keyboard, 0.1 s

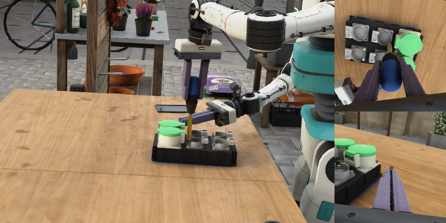R 84 538 1765, -91 18 -38, -39 0 92, 3. L 98 404 1609, -4 99 12, -95 0 -31, 36. Base. Camera 1363, 2 27 96, 100 -6 0

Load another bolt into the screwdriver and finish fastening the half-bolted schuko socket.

R> x3 L> r3 x10
